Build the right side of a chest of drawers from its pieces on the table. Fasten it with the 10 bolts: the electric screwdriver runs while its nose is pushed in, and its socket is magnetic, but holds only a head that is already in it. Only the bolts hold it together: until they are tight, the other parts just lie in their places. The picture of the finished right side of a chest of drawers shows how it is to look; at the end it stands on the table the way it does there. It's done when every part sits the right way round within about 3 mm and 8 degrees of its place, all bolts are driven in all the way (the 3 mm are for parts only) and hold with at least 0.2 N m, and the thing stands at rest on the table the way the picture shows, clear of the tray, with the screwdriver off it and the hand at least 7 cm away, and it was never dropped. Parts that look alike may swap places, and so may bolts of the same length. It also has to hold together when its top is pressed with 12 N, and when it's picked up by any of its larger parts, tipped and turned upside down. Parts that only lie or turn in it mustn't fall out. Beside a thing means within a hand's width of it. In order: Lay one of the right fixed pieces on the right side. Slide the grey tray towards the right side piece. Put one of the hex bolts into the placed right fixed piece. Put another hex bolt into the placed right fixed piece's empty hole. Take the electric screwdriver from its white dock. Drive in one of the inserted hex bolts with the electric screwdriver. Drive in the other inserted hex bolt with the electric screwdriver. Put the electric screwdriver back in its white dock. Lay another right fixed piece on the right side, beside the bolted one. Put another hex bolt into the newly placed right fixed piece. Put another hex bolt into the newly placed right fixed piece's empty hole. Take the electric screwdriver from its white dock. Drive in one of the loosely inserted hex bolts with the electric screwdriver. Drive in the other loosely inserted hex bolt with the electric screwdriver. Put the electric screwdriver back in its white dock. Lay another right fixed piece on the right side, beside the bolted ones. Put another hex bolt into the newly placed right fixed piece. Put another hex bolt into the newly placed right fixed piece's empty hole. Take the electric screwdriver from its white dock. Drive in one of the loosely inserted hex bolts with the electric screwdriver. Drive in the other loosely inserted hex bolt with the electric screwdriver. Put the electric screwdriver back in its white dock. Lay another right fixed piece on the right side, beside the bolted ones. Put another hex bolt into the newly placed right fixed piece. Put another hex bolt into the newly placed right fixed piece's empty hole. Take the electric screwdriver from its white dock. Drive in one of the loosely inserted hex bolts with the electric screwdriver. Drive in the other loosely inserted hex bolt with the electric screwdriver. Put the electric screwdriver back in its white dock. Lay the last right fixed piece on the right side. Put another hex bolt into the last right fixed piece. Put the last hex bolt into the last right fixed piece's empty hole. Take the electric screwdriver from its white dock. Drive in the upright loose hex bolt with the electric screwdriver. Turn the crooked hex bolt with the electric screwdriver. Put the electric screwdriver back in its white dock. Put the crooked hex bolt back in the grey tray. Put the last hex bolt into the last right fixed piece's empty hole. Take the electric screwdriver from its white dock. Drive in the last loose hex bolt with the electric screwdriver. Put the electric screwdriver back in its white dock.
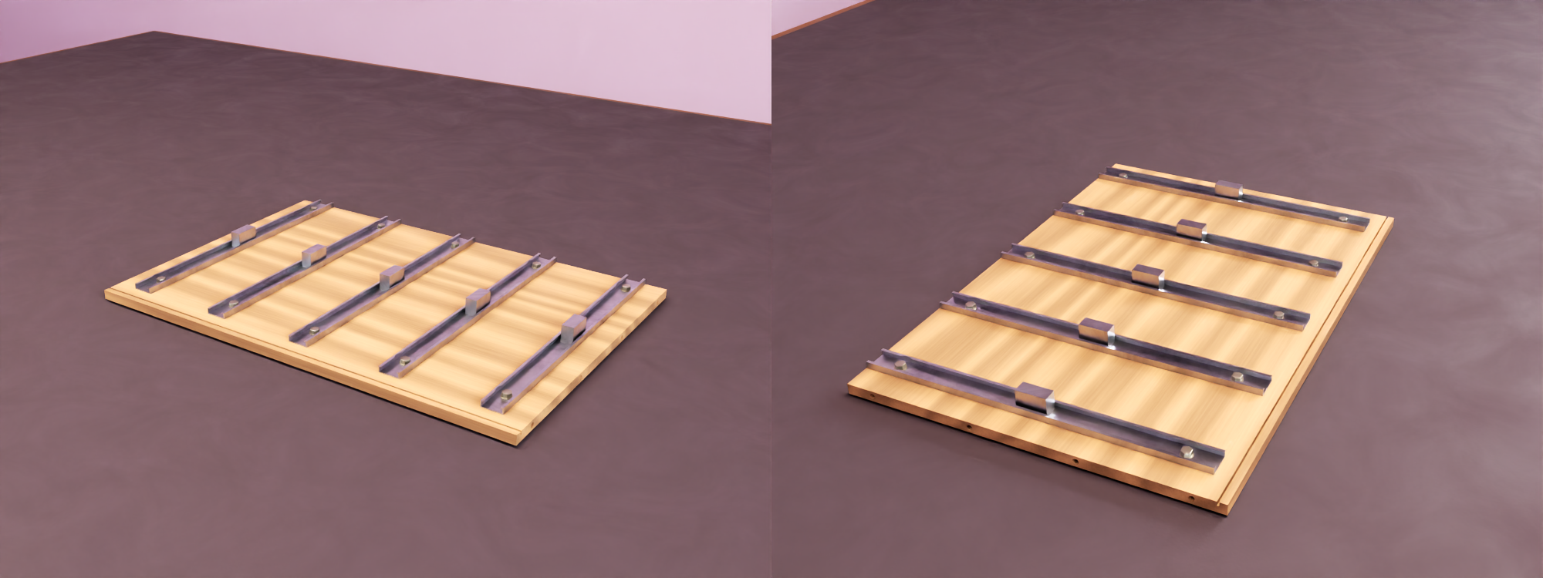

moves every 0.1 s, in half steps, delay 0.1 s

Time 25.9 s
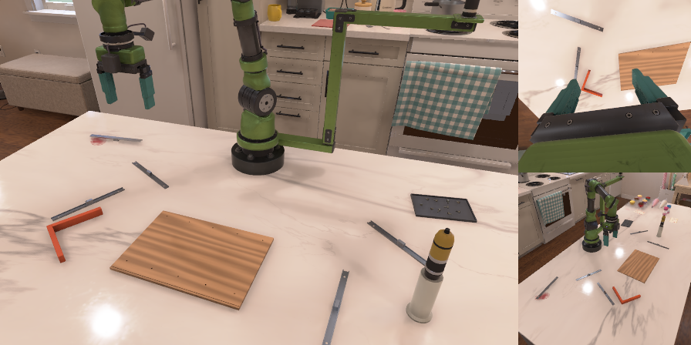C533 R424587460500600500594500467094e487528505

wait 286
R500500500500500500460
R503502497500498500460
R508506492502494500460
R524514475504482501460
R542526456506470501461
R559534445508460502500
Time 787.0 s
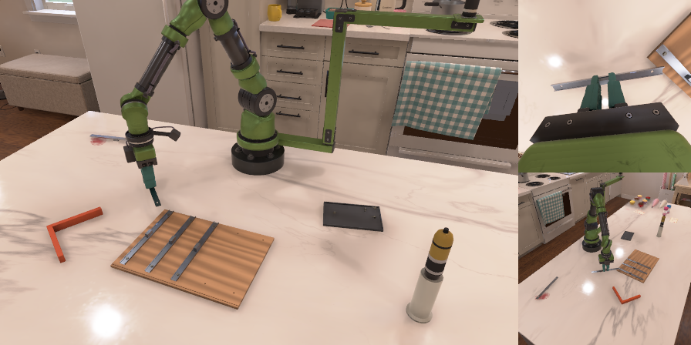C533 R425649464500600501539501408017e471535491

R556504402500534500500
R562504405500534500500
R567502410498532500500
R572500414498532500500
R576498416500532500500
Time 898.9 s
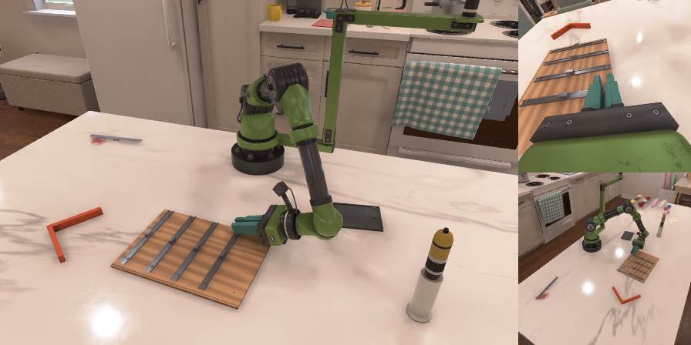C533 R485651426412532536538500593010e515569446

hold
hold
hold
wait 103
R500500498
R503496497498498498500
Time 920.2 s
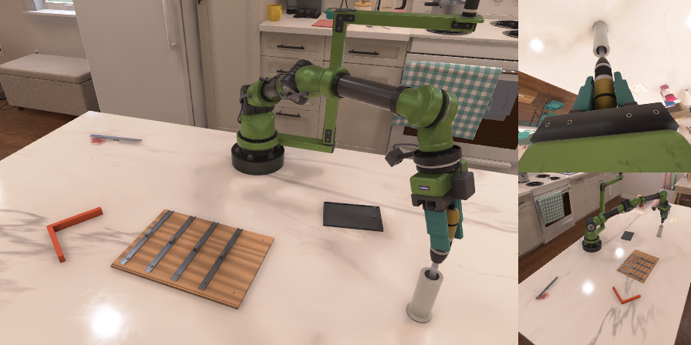C533 R578612368523593472576501565035e522568449

R461430520491502496500
R438460523491504502500
R419492525495506505500
R406512528498508508500
R397520531502510509500
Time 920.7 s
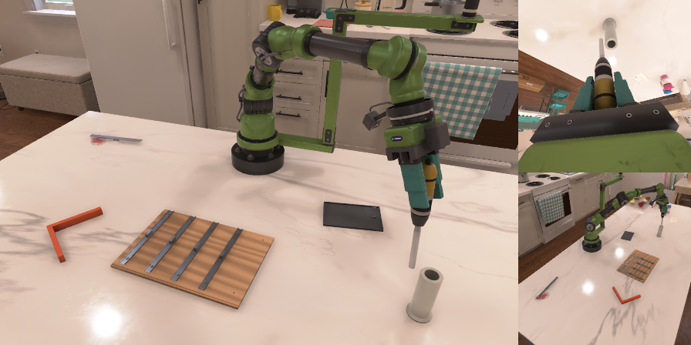C533 R565595373523590462578506563035e506551458

R396520534504512509500e443460547
R397520539505516507500
R400520544505518507500
R401518548505520505500
R403518548505524503500
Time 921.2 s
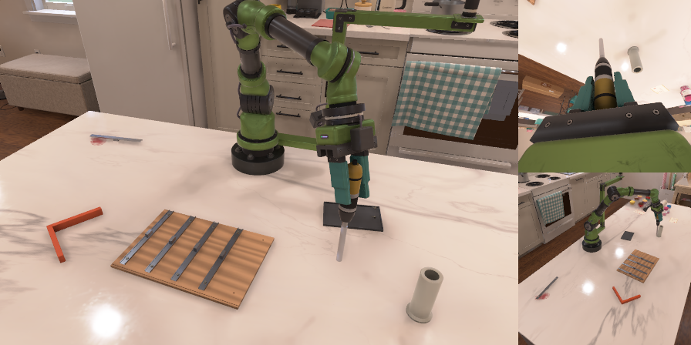C533 R537600383512592462584511553035e491539472

R405518551506528501500
R406520555506530501500
R407522559506532499500
R409522560505534497500
R411522562505536495500
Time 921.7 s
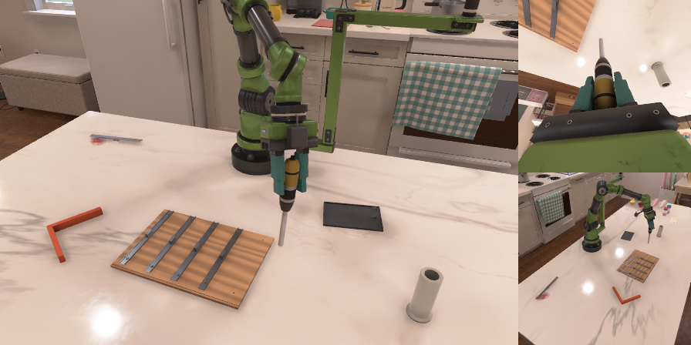C533 R511606398502593464595509529035e489531490

R414520567504540493500
R422522567502540492500
R431526563502536492500
R449530546502528492500
R472532527501518496500
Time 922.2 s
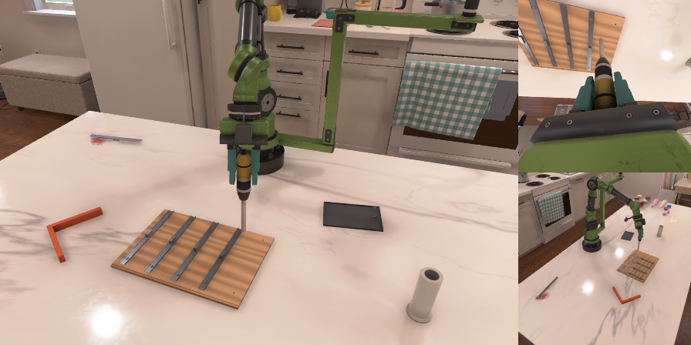C533 R489613415496594467600502495035e497527505

R489526512
R497516503500502500500
R500508500
hold
hold
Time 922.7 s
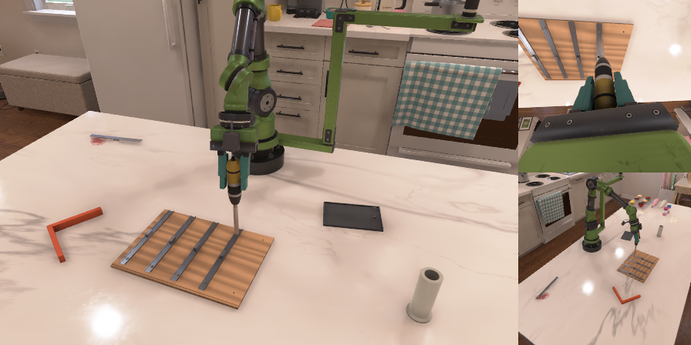C533 R485619419495594467599500486035e496527505

hold
hold
hold
hold
hold
hold
R500498500
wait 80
R501500504
R500502510
R499504514500498500500
R501504515
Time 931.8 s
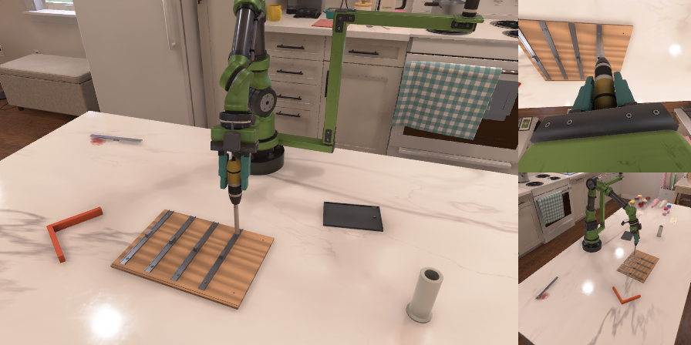C533 R486619420495594467599500486035e497527506

R501502513502498500500
R500502508
R499500504
hold
hold
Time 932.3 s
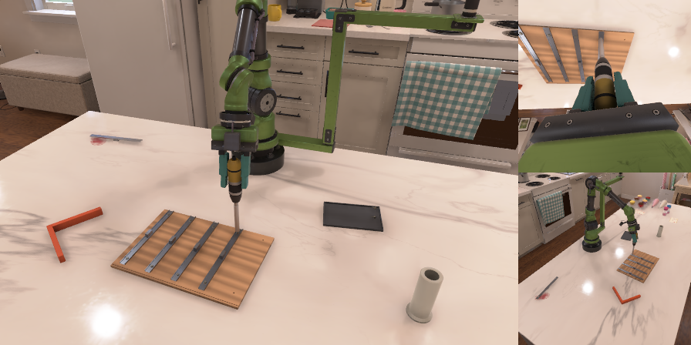C533 R486620422496595468599500488035e499527508

hold
hold
hold
hold
hold
hold
hold
hold
hold
hold
hold
hold
hold
hold
hold
hold
hold
hold
hold
hold
hold
hold
hold
hold
hold
hold
hold
hold
hold
hold
hold
hold
hold
hold
hold
hold
hold
hold
hold
hold
hold
hold
hold
hold
hold
hold
hold
hold
hold
hold
hold
hold
hold
hold
R502498500
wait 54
R500502500
R500506500
R500506500
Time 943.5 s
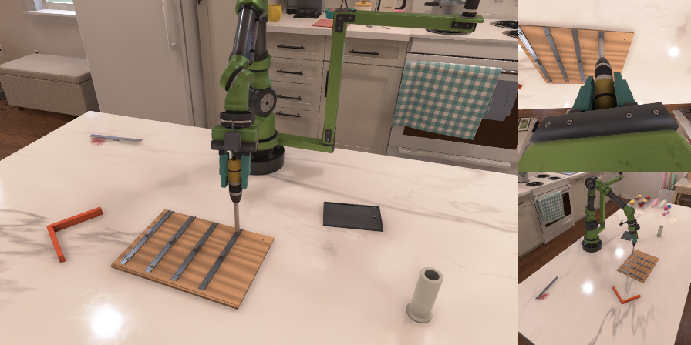C533 R486621422496595468599500488035e499527508

R500504502
hold
R500500500
hold
hold
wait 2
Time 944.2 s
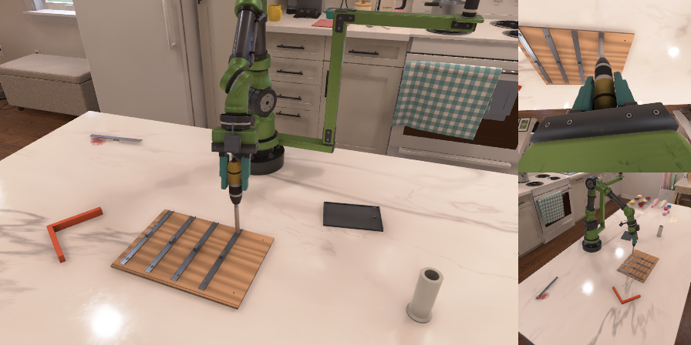C533 R486621422496595468599500488035e498527507

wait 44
R500500500
R500502500
R500504500
R500508500
R500512500
R500512500
R500510500
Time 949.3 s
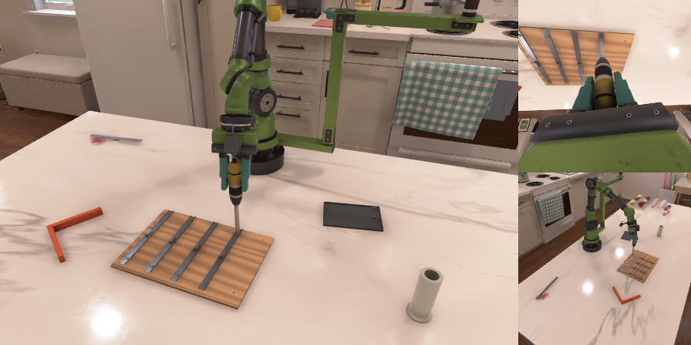C533 R486622422496595468599500488035e497527506

R500510500
hold
hold
hold
hold
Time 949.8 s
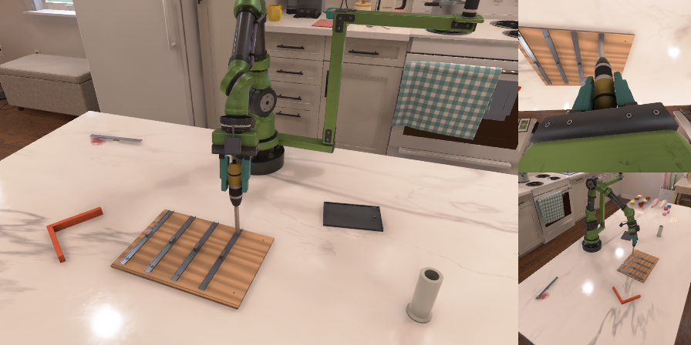C533 R486623422496595468599500488035e497527506

R500510502
hold
hold
hold
R500510500
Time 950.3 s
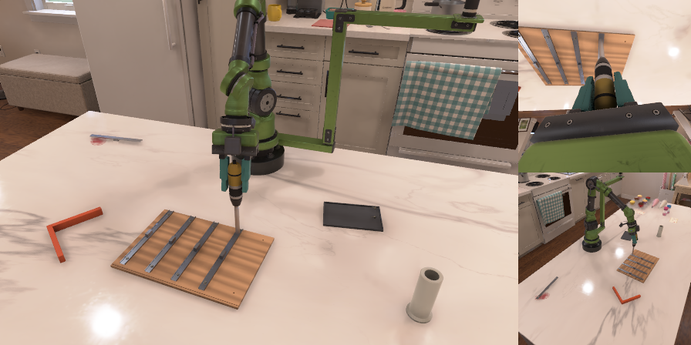C533 R486623422496595468599500488035e497527506

hold
R500510502
hold
hold
R500510500
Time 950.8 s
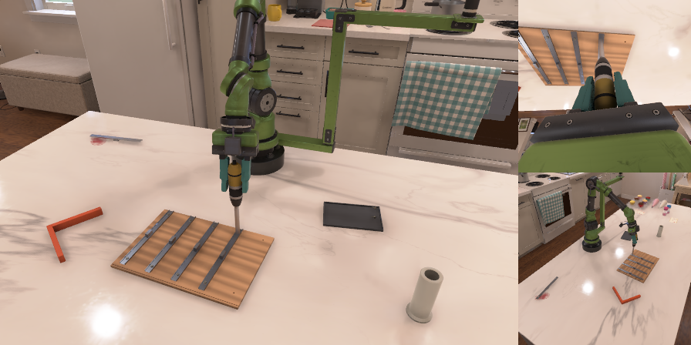C533 R486623422496595468599500488035e497527506

hold
hold
R502510502
hold
hold
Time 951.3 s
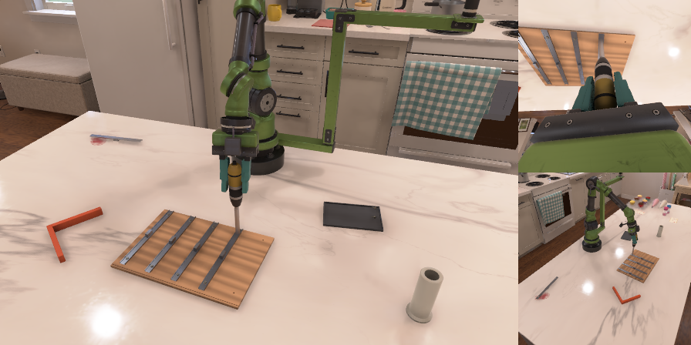C533 R486623422496595468599500488035e497527506

hold
hold
hold
hold
hold
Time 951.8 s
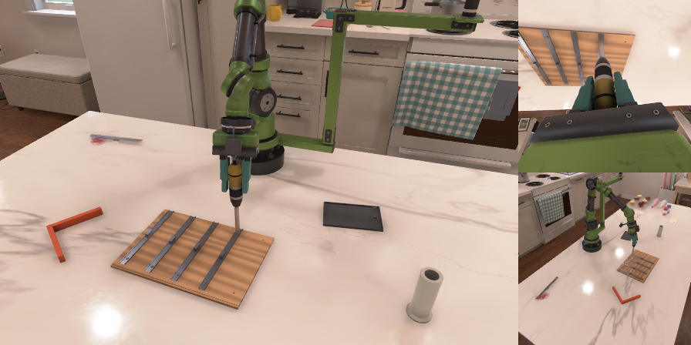C533 R486623422496595468599501488035e497527506

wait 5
R500502502
R500496502500500498500
R497496493507500495500
R495500485514500493500
R493502476520500492500
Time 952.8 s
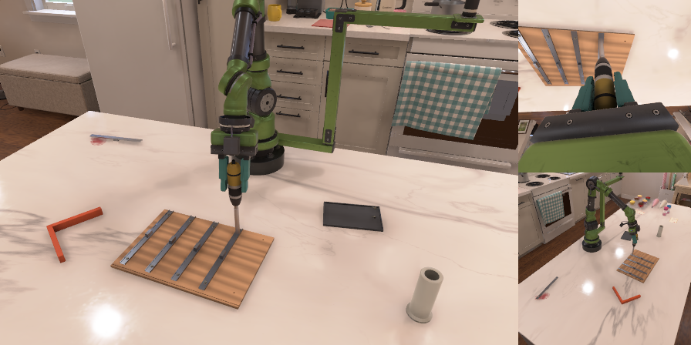C533 R485622421497596471599499488035e496527505

R490504469523502491500e431518442
R489506467523502489500
R488506469521500486500
R490508471521500488500
R490510473521500490500
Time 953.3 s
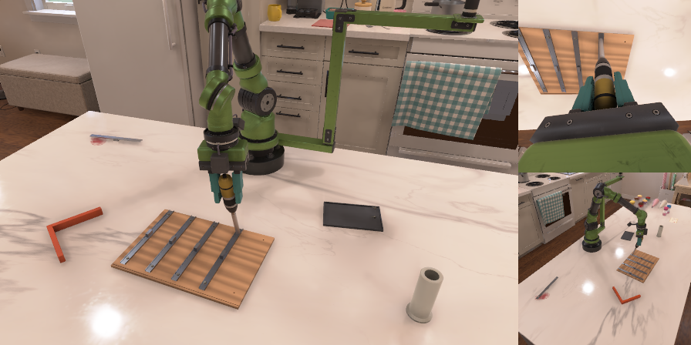C533 R483624414506600494599493487035e480533490

R493508478516500493500
R494506482511500494500
R496502489507500495500
R497496493
R498486500
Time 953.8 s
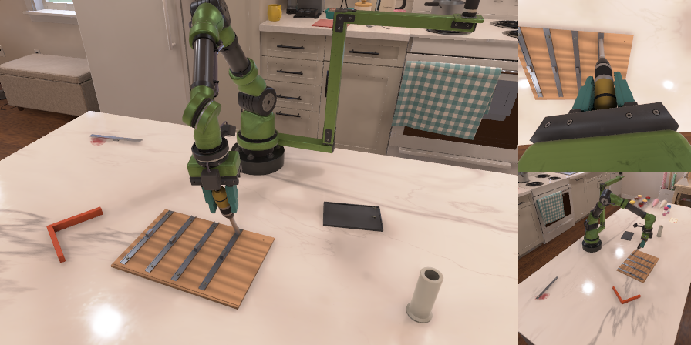C533 R481626409512599507598490486035e473540478

R500478502498500502500
R498476491494498501500
R495478476489496502500
R488482462485492503500
R485488456483490504500
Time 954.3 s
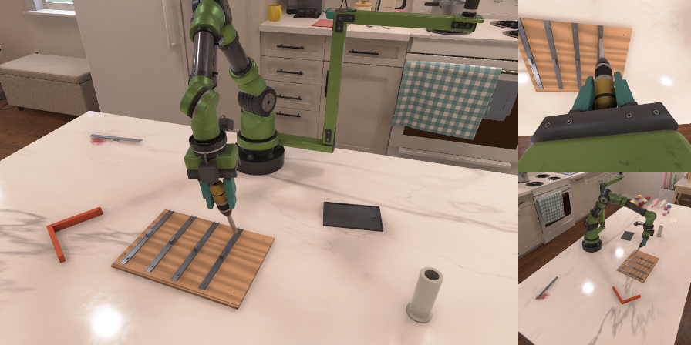C533 R480621406510599501599490489035e474539479

R483490449481488504500
R482488443476486505500
R482488443476486505500
R481490445476486507500
R483492447478488507500
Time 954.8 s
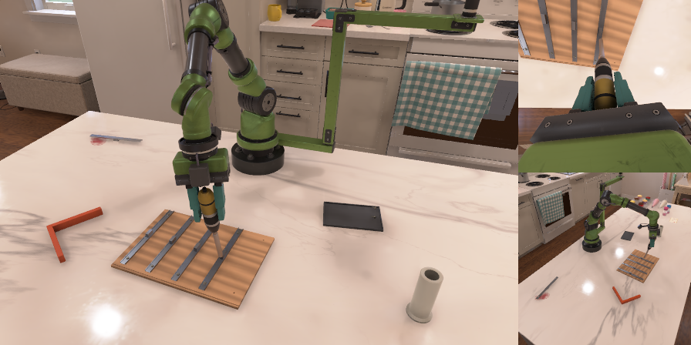C533 R475618392507598483600493502035e472541477

R484494451480488506500
R486502460485490505500
R488510469487492505500
R494510482
hold
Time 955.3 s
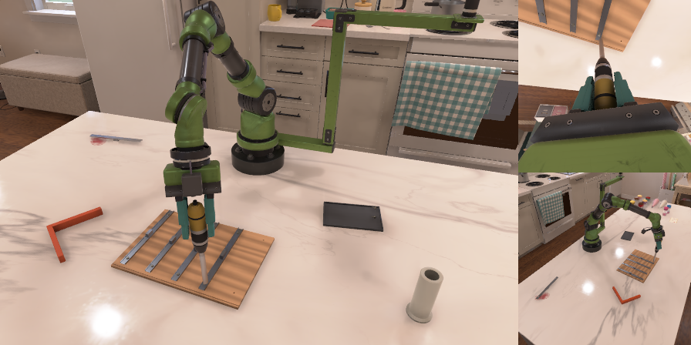C533 R471619381504595468599500512035e470544474

hold
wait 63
R497500495505500497500
R494502490511498496500
R492504488515498495500
R492506488516500493500
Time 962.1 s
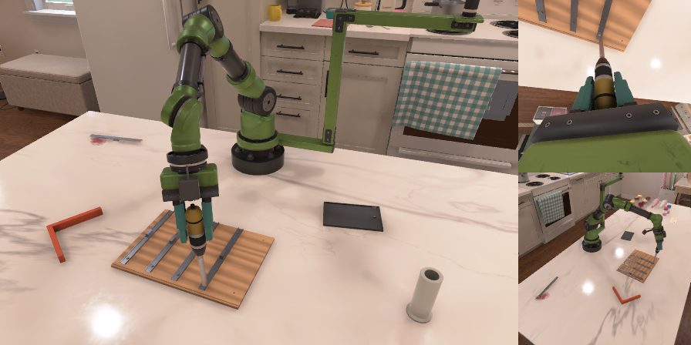C533 R471619379506596472599498513035e469546471

R490506488516500493500
R490506488516498493500
R492506490513498495500
R495506493511500496500
hold
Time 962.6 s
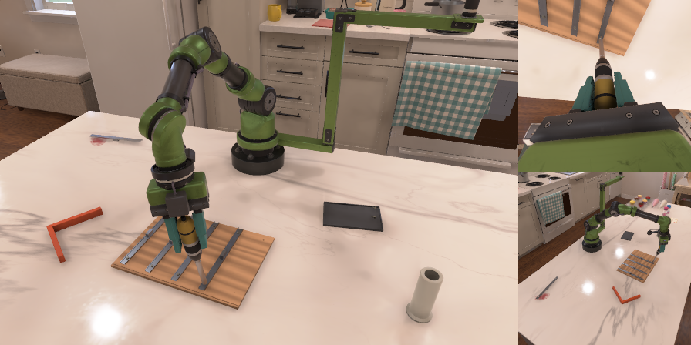C533 R468621376512598486599490513035e468556461

hold
hold
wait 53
R498498502
hold
hold
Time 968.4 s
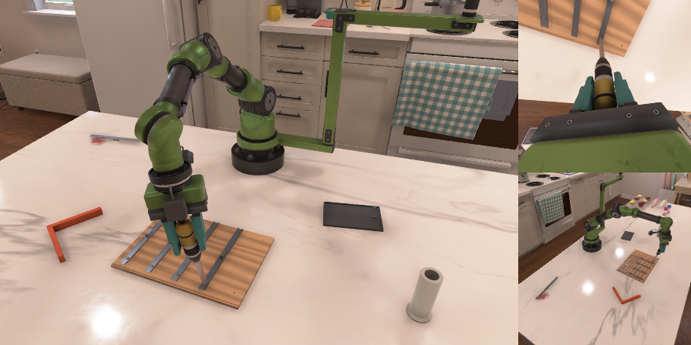C533 R468622376512599489599489513035e468558460

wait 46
R500500500
R500502502
R500504502
R500504502
R502504502
hold
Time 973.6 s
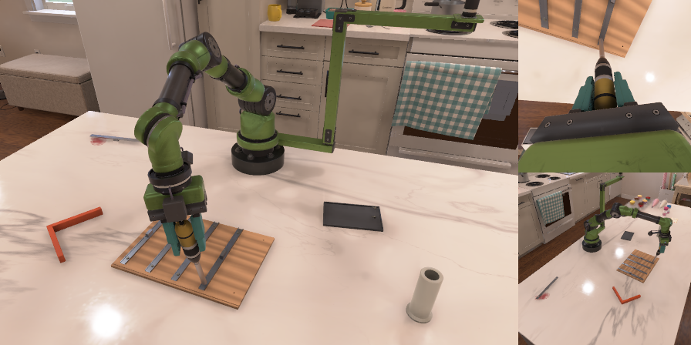C533 R468623376512599489599489513035e468557460

R500500500
hold
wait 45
R502498502498500502500
R504496509493500503500
R505494513489500506500
